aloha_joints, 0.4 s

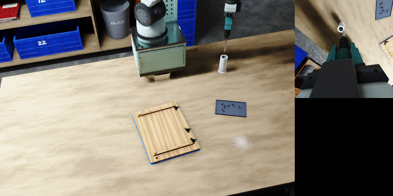R joints -36 16 43 121 -15 47 23, 111 330 308, 0 0 -100, 90 -43 0, 36. Camera 1352 -247 1173, -70 9 -71, 18 98 -6
[-0.631, 0.283, 0.742, 2.116, -0.265, 0.827, 0.403, 0.38]

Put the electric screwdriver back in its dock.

[-0.684, 0.328, 0.725, 2.124, -0.306, 0.784, 0.471, 0.00]
